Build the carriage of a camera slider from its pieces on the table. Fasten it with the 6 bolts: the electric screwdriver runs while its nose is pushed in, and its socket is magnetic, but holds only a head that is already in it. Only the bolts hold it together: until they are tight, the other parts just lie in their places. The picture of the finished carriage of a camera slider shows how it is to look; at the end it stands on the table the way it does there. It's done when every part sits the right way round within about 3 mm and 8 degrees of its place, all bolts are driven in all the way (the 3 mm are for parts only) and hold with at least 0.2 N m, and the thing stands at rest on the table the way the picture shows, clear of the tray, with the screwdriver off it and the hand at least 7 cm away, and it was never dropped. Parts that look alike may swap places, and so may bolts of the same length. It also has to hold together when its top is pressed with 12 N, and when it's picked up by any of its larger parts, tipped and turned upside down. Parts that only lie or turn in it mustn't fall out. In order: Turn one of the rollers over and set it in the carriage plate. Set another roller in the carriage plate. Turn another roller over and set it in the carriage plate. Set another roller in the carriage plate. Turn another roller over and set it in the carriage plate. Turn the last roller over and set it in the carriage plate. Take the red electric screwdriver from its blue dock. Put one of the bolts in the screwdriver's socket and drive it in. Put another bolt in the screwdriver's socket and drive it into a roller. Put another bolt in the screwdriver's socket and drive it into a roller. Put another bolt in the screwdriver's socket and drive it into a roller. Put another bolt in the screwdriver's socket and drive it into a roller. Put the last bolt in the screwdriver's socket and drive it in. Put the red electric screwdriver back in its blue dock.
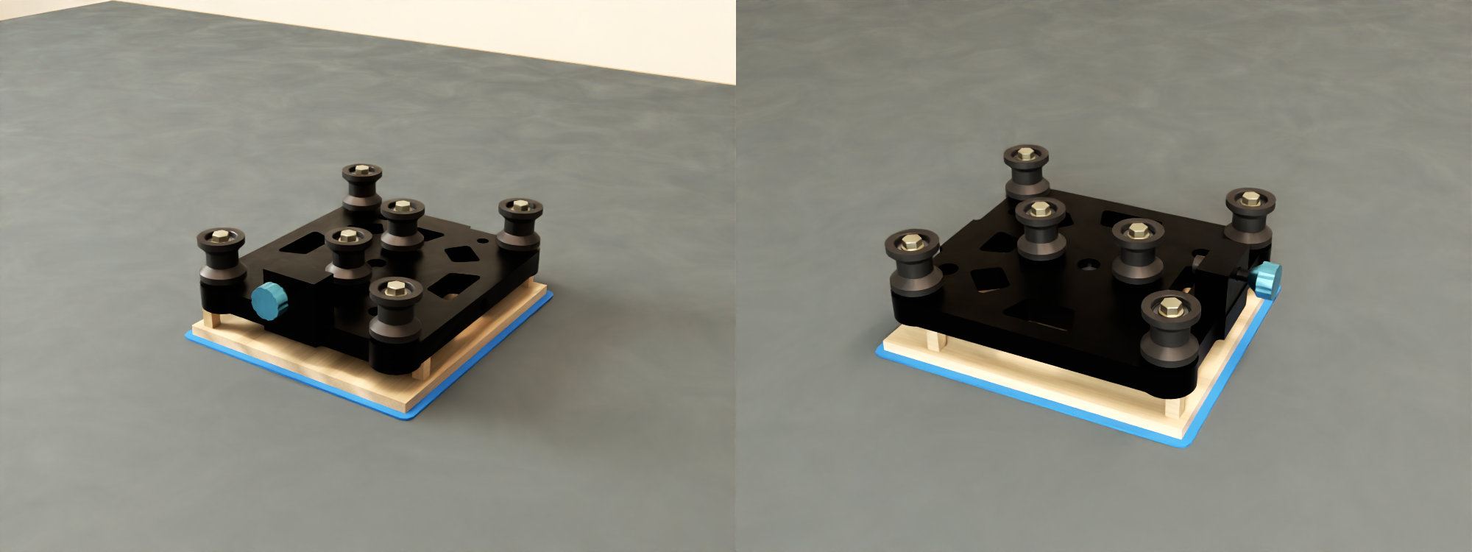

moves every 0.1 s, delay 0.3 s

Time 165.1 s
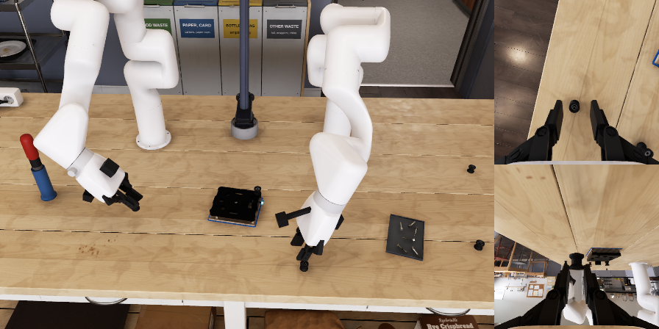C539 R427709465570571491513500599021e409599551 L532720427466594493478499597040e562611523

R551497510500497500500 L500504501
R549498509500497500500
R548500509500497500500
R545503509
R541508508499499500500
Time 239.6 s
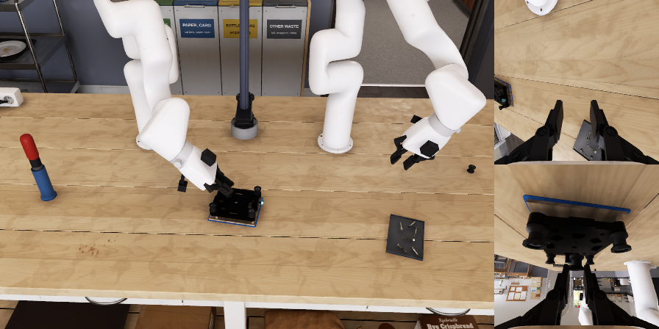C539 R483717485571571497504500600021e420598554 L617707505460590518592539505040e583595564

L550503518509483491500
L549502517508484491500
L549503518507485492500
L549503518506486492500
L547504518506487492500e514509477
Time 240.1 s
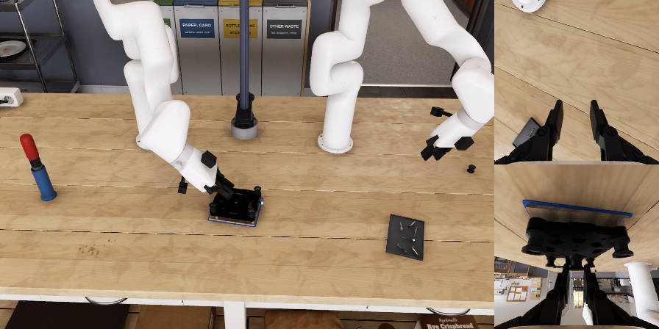C539 R483717485571571497505500600021e421598554 L644709515468592522589521540040e589597555

L547506517505488493500
L547509517504489494500
L542514517504491494500
L534519513503493495500
L521523507502496497500
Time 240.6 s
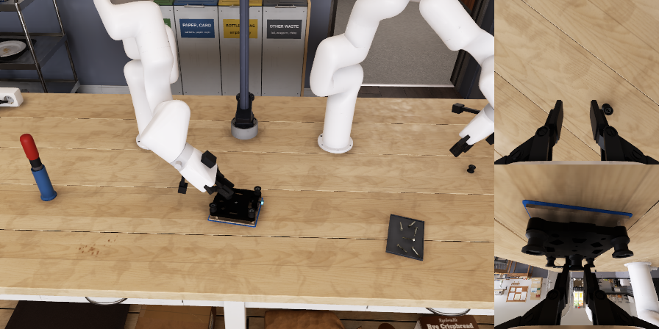C539 R483717485571571497505500600021e421598554 L670712525474593525578505562040e598602543

L511523504500497498500
L503520500500499499500
L500515501
L499508499
hold
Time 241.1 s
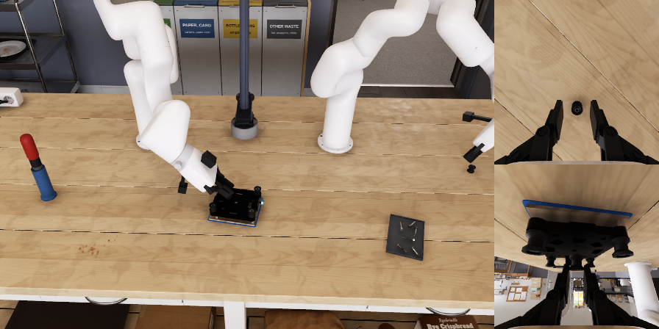C539 R483717485571571497505500600021e421598554 L681723529477594526573499568040e606609535

L500500499
hold
hold
hold
hold
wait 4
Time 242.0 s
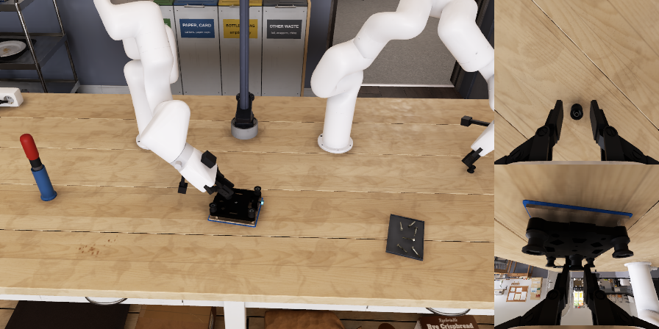C539 R483717485571571497505500600021e421598554 L680725529477594526573499568040e607610534

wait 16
L500500500501500501500
R500501500 L501501499506500505500
R500503500 L502502498509500508500
R500503500 L501504497509500509500
R500502500 L502504499507500507500
R499502500 L502505498507500507500
R499503500 L502504498508500507500
R500503500 L501504499509500508500
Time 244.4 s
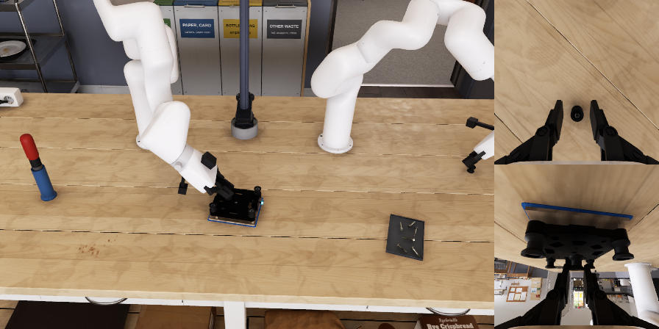C539 R483718485571571497505500600021e421599553 L681726528467587536573499568040e613618527

R500503500 L502504498509500509500
R500503500 L501504499509500509500
R500503500 L501503499507500506500
R500503500 L500502499504500503500
R500503500
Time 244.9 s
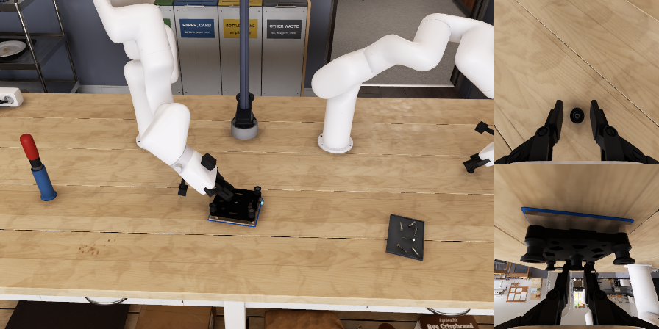C539 R483720485571571497505500600021e421599552 L682728527455575549573499568040e621631521

R500503500
R500500500 L500500500
hold
hold
hold
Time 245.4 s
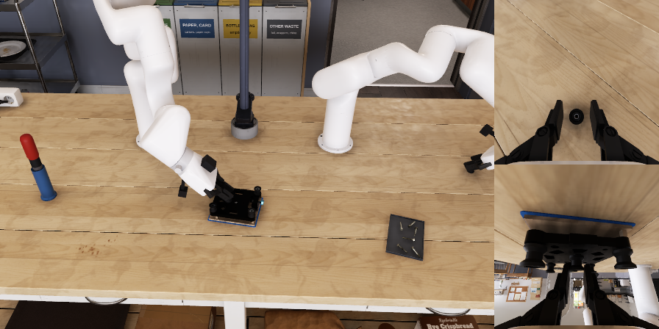C539 R483721485571571497505500600021e421599551 L682729527452571553573499568040e622634520

hold
hold
R500500500500500500515 L500500500500500500470
R500500500500500500508
hold
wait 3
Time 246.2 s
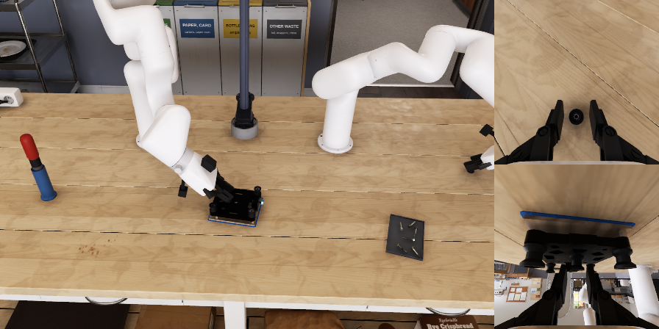C539 R483721485571571497505500600029e421599551 L682729527452571553573499568029e622634520

hold
hold
hold
hold
hold
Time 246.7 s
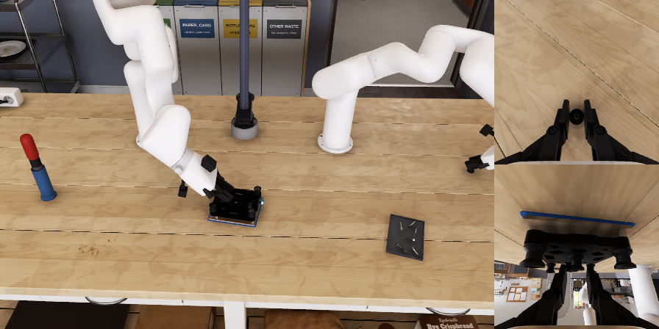C539 R483721485571571497505500600029e421599551 L682729527452571553573499568020e622634520

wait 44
R500498500 L500498500
R500490501 L500489500
R499481500501502500511 L499478499
R497475496508508500500 L492467497499501501500
R494475493516515499500 L481464494498502503500
R493478490523523499500 L468469489496504504500
R493485490528528499500 L457478484494506506500
